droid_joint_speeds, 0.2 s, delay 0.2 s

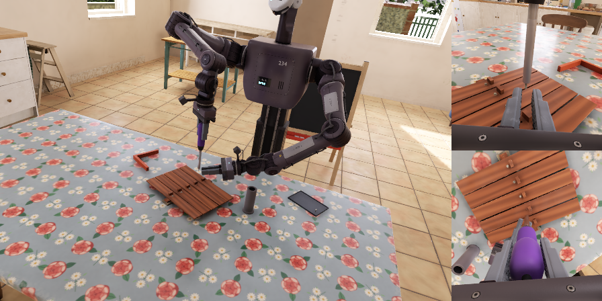R joints 120 35 -121 106 -71 20 17, 475 -166 258, 0 0 -100, -64 -77 0, 35. L joints 57 21 -120 85 33 -1 -117, 463 -145 90, 42 -89 -21, -91 -42 0, 13. Torso joints 761. Base. Camera 1495 277 781, -84 -28 -46, -37 92 12

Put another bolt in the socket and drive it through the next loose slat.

[-0.10, -0.03, -0.07, -0.01, 0.12, -0.10, 0.13, 1.00, 0.40, -0.03, -0.07, 0.48, -0.91, -0.78, 0.34, 0.94, -0.005, 0.000, 0.000, 0.00]
